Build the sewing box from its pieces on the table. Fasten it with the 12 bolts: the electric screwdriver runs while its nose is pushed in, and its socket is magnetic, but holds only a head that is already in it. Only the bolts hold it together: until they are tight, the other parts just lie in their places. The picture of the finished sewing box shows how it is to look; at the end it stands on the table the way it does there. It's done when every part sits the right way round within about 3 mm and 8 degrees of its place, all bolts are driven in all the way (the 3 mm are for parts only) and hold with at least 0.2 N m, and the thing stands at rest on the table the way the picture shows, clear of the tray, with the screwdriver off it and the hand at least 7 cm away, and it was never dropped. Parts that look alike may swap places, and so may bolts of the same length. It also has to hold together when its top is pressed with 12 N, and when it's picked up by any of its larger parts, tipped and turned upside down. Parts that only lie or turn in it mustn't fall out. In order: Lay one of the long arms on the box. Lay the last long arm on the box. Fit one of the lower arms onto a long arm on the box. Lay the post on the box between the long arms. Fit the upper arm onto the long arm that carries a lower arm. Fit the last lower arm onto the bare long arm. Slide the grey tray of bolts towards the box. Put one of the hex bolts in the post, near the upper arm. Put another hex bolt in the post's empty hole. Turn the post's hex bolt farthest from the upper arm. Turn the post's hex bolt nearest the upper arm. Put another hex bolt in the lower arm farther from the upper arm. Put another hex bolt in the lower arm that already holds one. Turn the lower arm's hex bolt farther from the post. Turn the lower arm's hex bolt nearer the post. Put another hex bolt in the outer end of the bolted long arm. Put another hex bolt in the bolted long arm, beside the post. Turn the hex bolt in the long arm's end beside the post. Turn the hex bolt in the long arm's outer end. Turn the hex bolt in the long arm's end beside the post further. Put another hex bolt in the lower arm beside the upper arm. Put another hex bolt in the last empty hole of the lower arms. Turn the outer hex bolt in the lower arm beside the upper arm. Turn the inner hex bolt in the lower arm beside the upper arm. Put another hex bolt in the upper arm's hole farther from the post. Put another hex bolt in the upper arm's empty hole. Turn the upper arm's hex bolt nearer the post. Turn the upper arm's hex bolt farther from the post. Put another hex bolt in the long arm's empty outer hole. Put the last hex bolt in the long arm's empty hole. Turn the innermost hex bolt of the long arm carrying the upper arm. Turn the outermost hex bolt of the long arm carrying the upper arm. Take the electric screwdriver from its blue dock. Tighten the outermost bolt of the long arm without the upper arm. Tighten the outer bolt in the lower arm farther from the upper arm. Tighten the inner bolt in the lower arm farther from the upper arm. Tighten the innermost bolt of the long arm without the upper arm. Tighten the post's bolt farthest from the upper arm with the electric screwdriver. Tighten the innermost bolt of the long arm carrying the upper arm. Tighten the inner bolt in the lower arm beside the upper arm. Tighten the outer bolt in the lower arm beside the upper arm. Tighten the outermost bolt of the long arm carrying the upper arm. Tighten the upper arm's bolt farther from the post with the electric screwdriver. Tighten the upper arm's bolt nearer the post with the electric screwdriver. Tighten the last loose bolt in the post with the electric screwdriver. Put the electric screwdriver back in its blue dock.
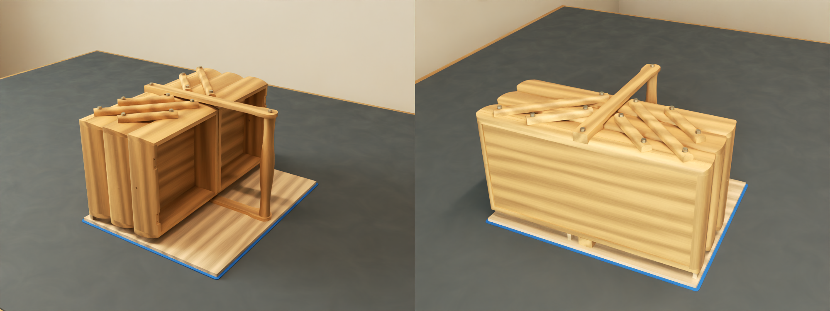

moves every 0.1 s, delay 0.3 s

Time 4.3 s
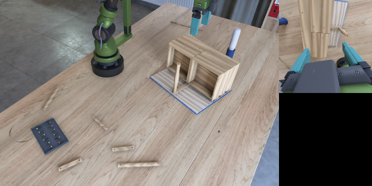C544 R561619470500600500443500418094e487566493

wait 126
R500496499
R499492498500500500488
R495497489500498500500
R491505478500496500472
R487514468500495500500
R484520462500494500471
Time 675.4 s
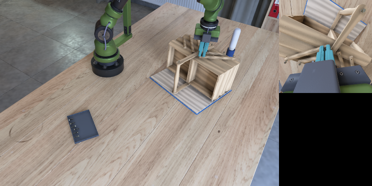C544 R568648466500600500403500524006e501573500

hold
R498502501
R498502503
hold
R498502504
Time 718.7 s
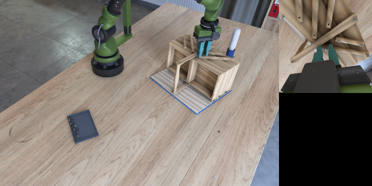C544 R569647466500600500597500523020e495572484

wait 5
R500500500500500500480
R499500500
hold
hold
hold
hold
R500500500500507500500
R500501501500527500500
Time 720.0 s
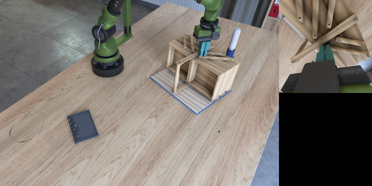C544 R568647466500600500597500523006e495571484

R500501501500546500500
R499501501500554500500
R500501500500555500500
R500502500500555500500
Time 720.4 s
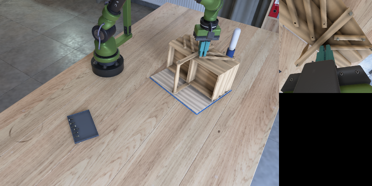C544 R568647466500600500600500497006e495571485

R501502499500555500500
R500502500500555500500
R500502500501555500500e504501510
R500501501501555500500
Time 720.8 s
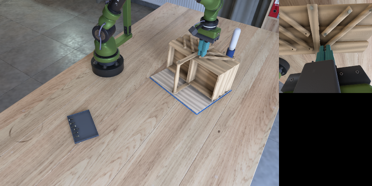C544 R568647466500600500567500425006e496571488

R500501501500555500500
R500501501500555500500
R500500500500555500500
R500500500500555500500
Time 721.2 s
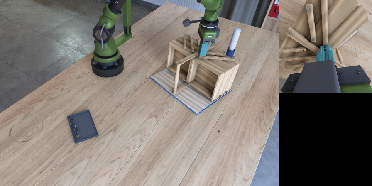C544 R568647466500600500492500400006e497571492

R501499500500555499500
R500499500500555499500
R500499500500555500500
R500500500500555500500
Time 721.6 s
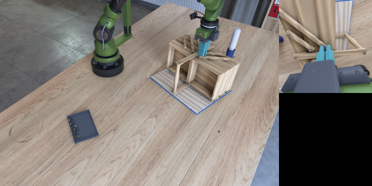C544 R568647466500600500422500438006e498572495

R500500500500549500500
R499500500500528500500
R500499500500509500500
hold
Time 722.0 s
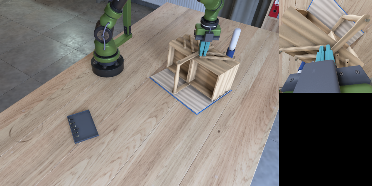C544 R568647466500600500401500513006e500572498

R500500500
hold
hold
hold
